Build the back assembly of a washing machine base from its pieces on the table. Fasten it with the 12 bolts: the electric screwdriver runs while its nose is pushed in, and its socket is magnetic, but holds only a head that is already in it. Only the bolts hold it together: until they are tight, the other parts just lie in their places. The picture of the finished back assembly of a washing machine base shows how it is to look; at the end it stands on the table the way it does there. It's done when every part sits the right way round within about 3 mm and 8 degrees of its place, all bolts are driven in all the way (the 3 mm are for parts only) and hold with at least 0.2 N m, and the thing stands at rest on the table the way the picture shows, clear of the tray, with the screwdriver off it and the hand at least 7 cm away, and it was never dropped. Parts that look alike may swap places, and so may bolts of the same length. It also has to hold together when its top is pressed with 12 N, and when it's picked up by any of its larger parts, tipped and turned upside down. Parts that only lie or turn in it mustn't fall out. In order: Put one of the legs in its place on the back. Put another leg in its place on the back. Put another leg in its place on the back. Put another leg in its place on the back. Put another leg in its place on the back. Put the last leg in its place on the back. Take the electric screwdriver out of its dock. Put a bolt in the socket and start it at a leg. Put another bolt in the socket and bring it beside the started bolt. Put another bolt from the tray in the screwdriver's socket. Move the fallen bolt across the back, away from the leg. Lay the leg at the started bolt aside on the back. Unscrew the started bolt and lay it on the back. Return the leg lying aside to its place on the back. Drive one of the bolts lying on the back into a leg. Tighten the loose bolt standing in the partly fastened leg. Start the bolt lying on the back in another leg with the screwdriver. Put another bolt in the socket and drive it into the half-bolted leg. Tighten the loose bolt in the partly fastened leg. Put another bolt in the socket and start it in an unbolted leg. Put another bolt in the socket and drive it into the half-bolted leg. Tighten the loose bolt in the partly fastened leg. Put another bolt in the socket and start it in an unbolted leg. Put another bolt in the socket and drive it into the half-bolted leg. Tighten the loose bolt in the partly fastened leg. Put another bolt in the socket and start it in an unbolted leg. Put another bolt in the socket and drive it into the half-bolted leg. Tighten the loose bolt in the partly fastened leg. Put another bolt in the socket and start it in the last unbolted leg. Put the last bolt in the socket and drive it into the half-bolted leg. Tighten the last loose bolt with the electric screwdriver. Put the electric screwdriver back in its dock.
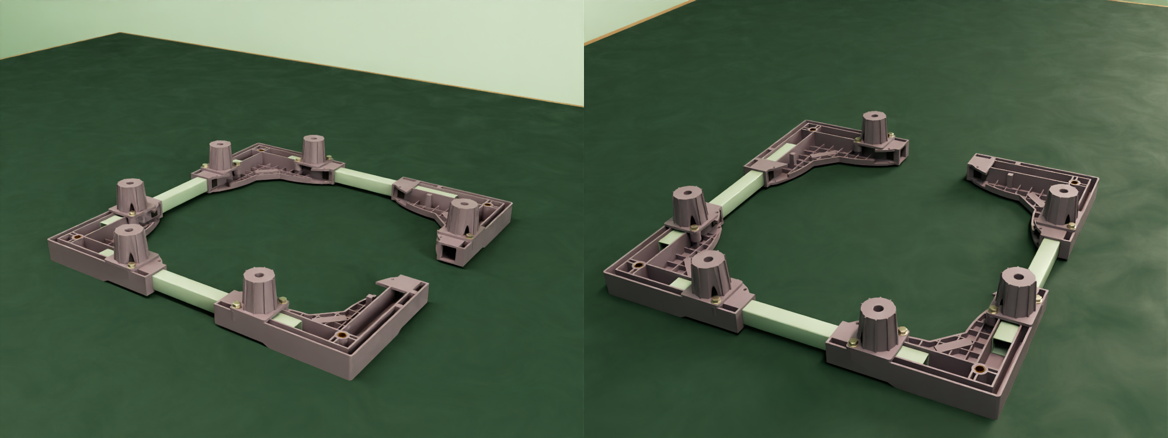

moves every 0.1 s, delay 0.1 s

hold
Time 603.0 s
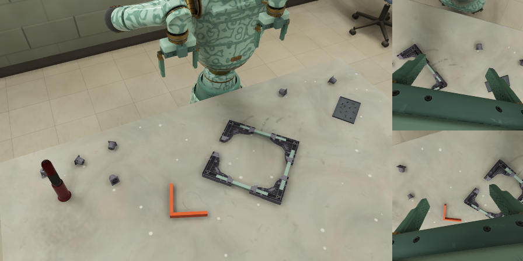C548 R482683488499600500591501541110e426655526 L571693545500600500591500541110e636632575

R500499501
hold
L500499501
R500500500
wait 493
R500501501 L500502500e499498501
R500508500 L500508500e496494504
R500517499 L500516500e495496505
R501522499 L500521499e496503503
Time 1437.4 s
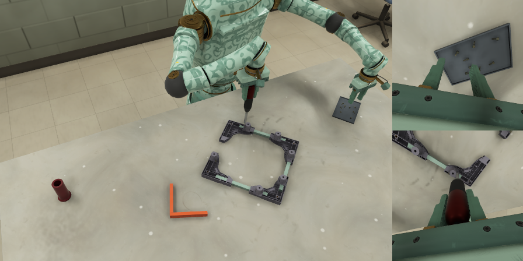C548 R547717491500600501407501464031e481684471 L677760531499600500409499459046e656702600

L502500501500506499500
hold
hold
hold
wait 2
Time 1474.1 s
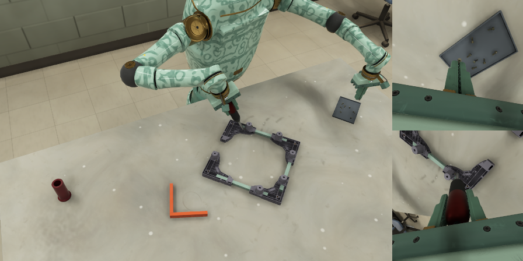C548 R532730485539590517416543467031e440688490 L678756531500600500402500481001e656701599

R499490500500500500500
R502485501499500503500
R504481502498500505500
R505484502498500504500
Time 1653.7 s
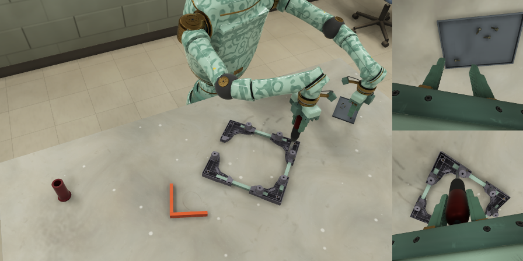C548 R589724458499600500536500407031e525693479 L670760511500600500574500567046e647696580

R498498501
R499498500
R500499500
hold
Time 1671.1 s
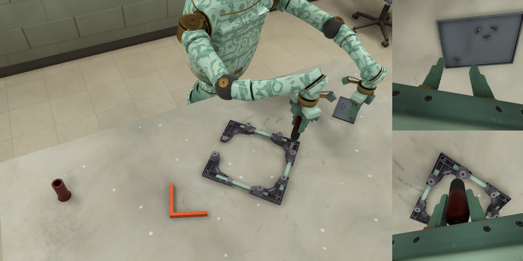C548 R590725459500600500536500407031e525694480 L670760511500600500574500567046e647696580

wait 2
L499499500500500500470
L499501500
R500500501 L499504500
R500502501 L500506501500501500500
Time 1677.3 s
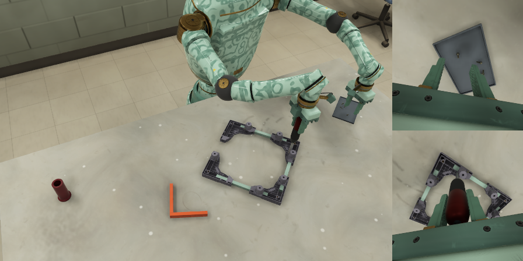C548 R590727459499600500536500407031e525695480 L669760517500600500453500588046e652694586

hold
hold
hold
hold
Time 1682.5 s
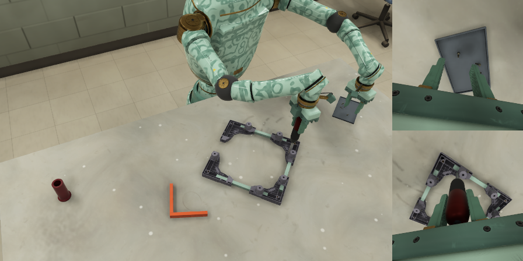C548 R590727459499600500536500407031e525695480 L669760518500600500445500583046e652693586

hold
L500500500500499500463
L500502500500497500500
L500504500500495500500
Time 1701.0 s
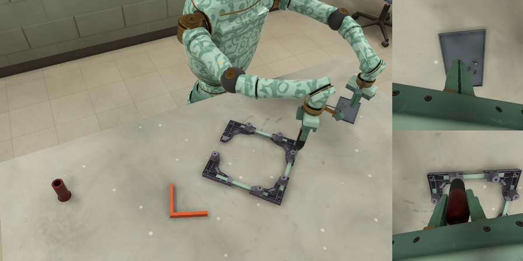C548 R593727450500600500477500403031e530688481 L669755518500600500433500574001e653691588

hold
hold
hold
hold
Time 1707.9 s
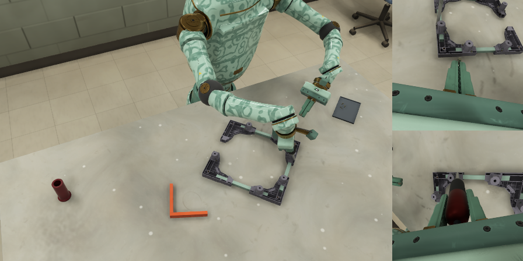C548 R580728441534591525482533407031e510696475 L604745492448561440424500565001e650711595

R504480504497500504500
R503484504
R502486506501502501500
R501483512503506501500
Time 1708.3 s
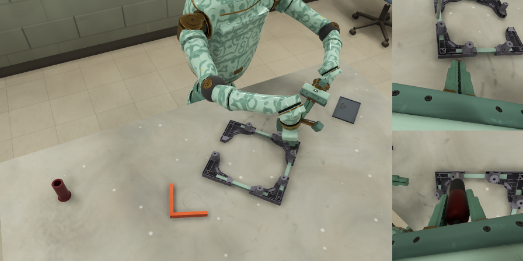C548 R581721442529593522481529406031e512691474 L604746491448561440424500565001e650711594

R503479520505509502500
R505476528507513504500
R507474534509516505500
R508475538510518506500
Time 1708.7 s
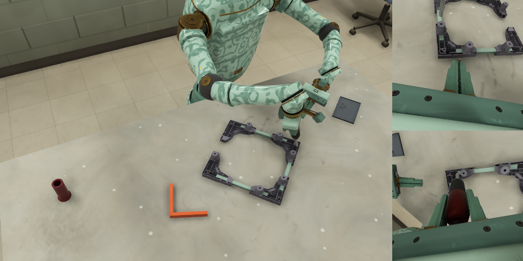C548 R583713450529592525467534412031e510688473 L604746491448561440424500565001e650711594

R508475539510519506500
R508475539510518506500
R507479536509516506500
R507487531507514505500
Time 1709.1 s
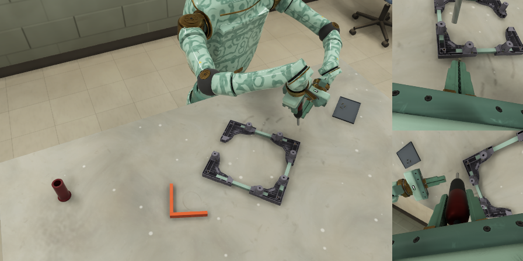C548 R586703466528591530441541430031e509681473 L604746491448561440424500565001e650711594

R507496525505510504500
R506504517504505502500
R504507510
R502506505501501500500
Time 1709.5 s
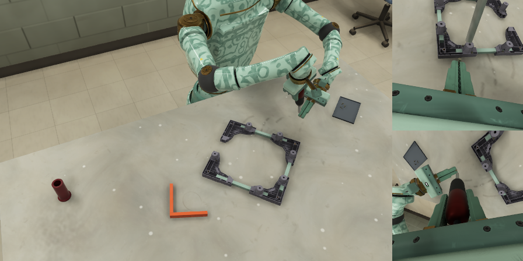C548 R589701477527591533429542443031e510679473 L604746491448561440424500565001e650711594

R501504502
hold
hold
R499498501
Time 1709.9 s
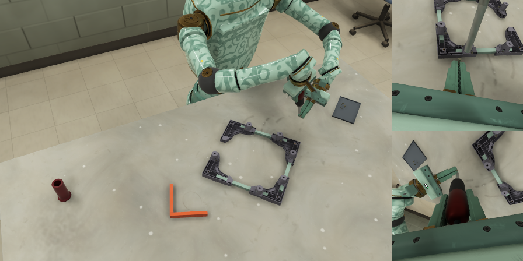C548 R590704478527590533429542444031e510681473 L604746491448561440424500565001e650711594

hold
hold
B501503507
B503509522
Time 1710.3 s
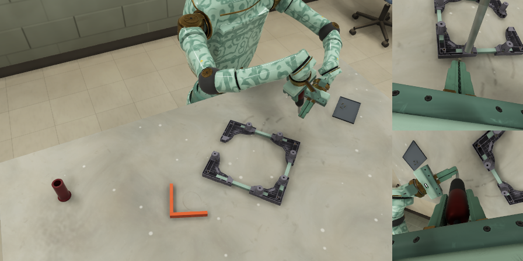C548 R590704478527590533429542444031e510681473 L604746492448561440424500565001e650711594

B505515539
B507519551
B508521554
B507519548
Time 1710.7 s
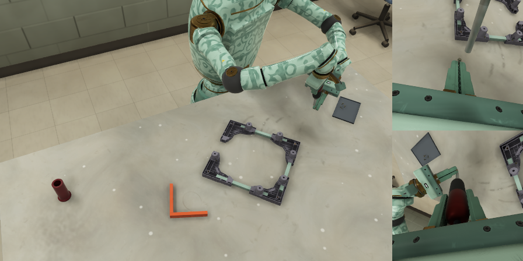C548 R613704491523590536436542435031e530681474 L625746505456561434417500555001e656711610

B504513535
B502506517
hold
hold
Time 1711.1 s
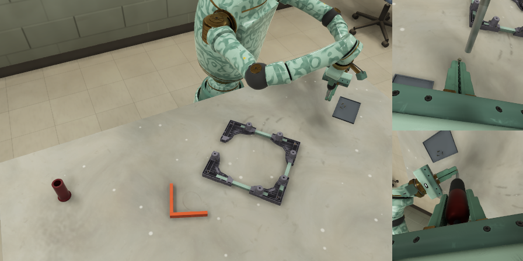C548 R627704501519591538442542430031e550681478 L638746516462561430412500548001e661711626

hold
hold
hold
hold
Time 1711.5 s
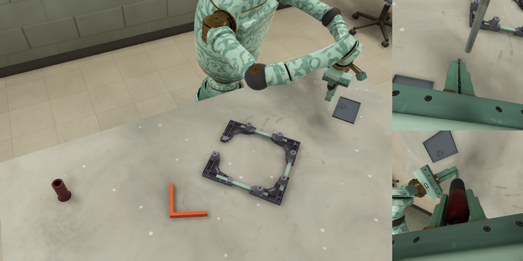C548 R627704500520590538442542430031e550681478 L638746516462561430412500548001e661711626

hold
hold
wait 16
R501500500
R503501500
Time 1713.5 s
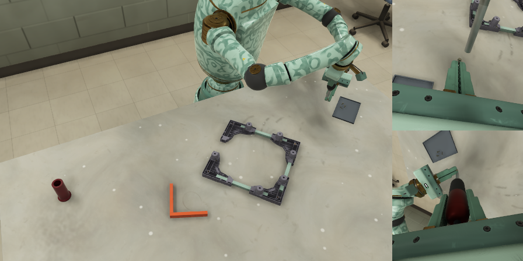C548 R627704500520590538442542430031e549681478 L637746516462561430412500548001e661711626

R504502500
R504503500
R503504501
R501504502
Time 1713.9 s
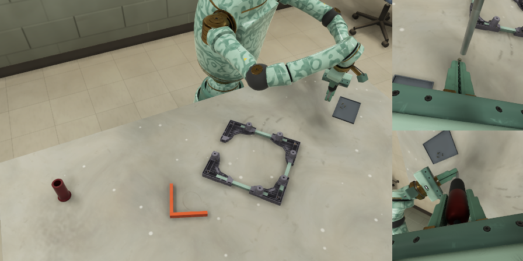C548 R629705500519590538442542430031e551682479 L637746516462561430412500548001e661711626

R500502502
R499501502
R499501502
R500500501
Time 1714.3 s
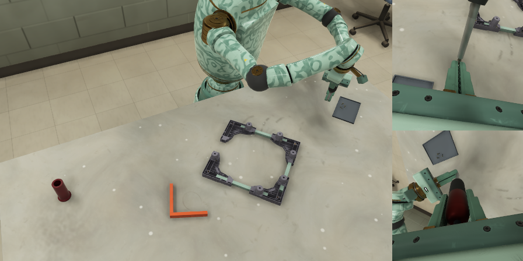C548 R629707501520590538442542430031e551683479 L637746516462561430412500548001e661711626

R500499501
hold
R498499501
R498499501500501500500
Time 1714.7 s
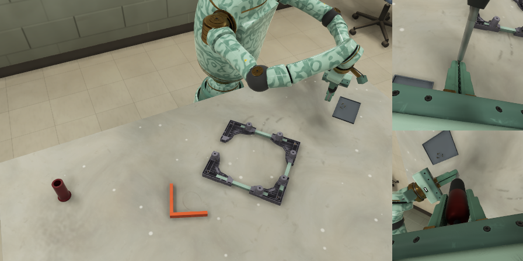C548 R629708501520590538442542430031e551684479 L637746516462561430412500548001e661711626

R498499500501504501500
R499499499502508503500
R501499499504516507500
R502499500505522509500
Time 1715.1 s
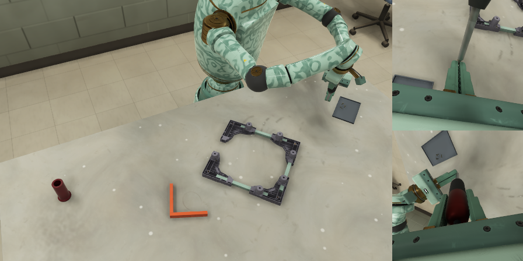C548 R629708501520590538437541435031e550683479 L637746516462561430412500548001e661711626

R500498502506525510500
R499498502506526511500
R499498501506526511500
R499499501506527511500
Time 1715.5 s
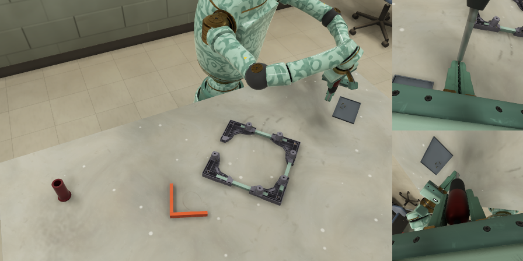C548 R629708501520590538412534466031e550680478 L637746516462561430412500548001e661711626

R499499500506527511500 L500499501
R499498500506526511500
R499498500506526511500
R500498500506526511500
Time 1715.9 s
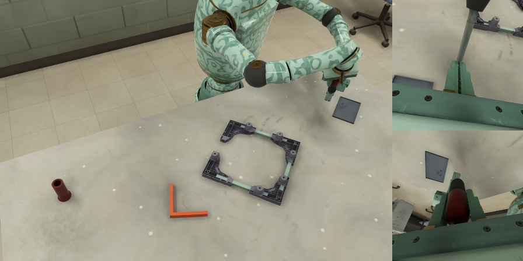C548 R629708501521590538402519507031e549677478 L637746516462561430412500548001e661711626

R500498500506527512500
R499499500506527511500
R499499500506526511500
R499499500506526511500 L499499500
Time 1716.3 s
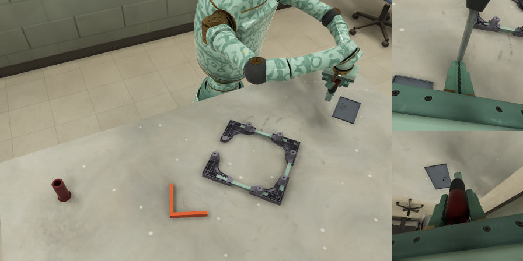C548 R630708501521590538412501547031e547674477 L638746516462561430412500548001e661711626

R499498501505525511500
R499498501504522510500
R499499501504516507500
R499499500503511505500e499494500
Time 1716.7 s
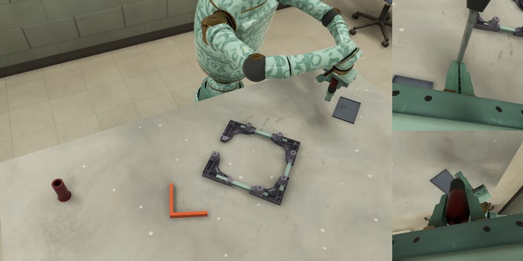C548 R630708501521590537437483576031e547671477 L637746516462561430412500548001e661711626

hold
R499499501500501501500
hold
R499499501
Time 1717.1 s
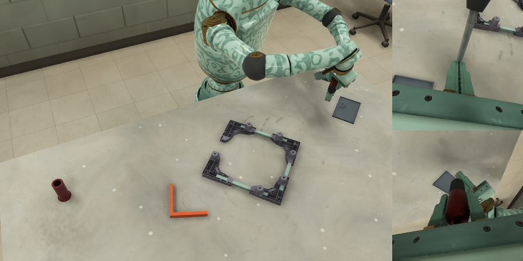C548 R630709501521590537446479581031e546669477 L637746516462561430412500548001e661711626

hold
hold
hold
hold
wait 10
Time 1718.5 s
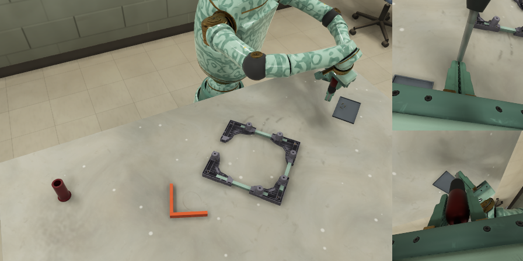C548 R630709501521590537446479581031e547669477 L637746516462561430412500548001e661711626

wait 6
L499499500500500500540
L499499500500500500540
L500500501500500500532
hold
hold
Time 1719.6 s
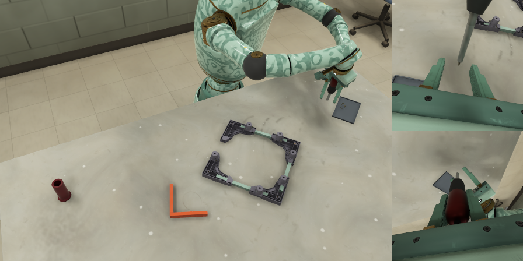C548 R630709501520591537446479581031e547669477 L637746516462561430412500548045e661711626

hold
R499497500 L499498501
R498494499 L501496504
R496490495500500499500 L503494508
R493488490499497499500 L506492511500500499500
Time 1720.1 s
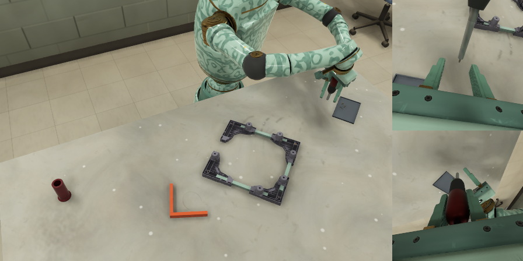C548 R629707500520591537445479581031e547669477 L638745517462561430412500548045e662711627

R488489484497494498500 L509491514502501497500
R484492477495490497500 L513495515505502495500
R480495471493486497500 L516501514508504492500
R478498467491483497500 L519509512511505488500
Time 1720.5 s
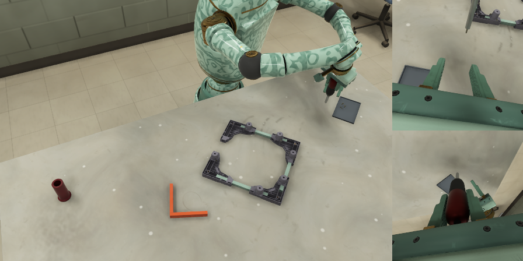C548 R624704492519592534436485575031e543668476 L643743523464566434413503550045e664707631

R477500464491481497500 L521513511514507486500
R476502464491481498500 L522516511516508485500
R476503463491481498500e487502496 L522517511517508484500
R476503464492480498500 L522517511517508484500
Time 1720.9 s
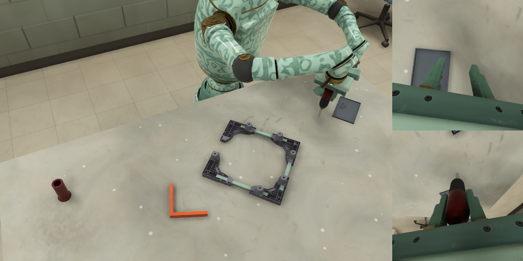C548 R614705476514595526417497555031e538669474 L653749528474585454421508560045e665701626

R476502464492480498500 L521516510518509485500
R476502464492480498500 L521515511518509486500
R475502464492481499500 L520514511517509488500
R475503464492480500500 L519512511516508489500
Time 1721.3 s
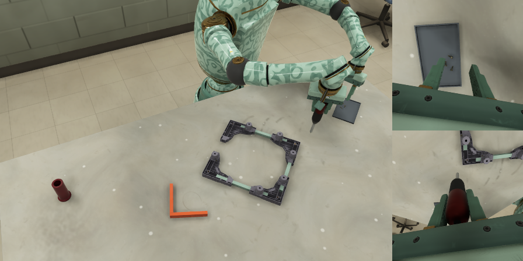C548 R603706460510598518404505528031e533671472 L662756533489598481431507572045e664695616

R476504464493480500500 L516509509513507491500
R476504464493480501500 L511506506509505494500
R476503465493480501500 L506503503506503496500
R476503465493480501500 L503501502
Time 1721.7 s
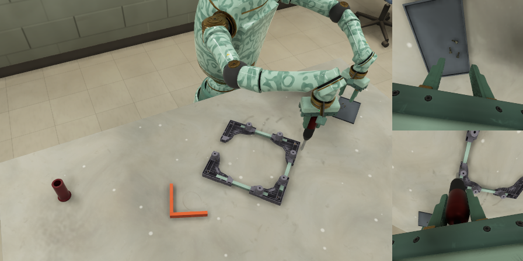C548 R593708444505599510400505497031e530673472 L668760536499600499439500579045e660694608

R477505466494481502500 L500500501
R480507471495484502500
R483510478496487501500e497505500
R488512485497491501500
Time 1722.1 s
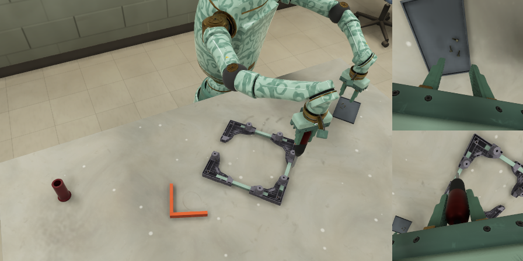C548 R584712430501600503405502470031e530676471 L669760536500600500439500579045e660693606

R494511492498496501500
R499510497
R501505500
hold
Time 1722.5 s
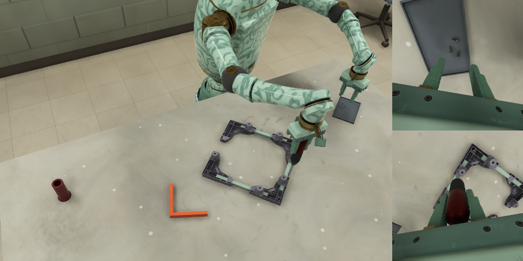C548 R582717426500600501407500464031e529678471 L669760536500600500439500580045e659693606

hold
hold
hold
hold
hold
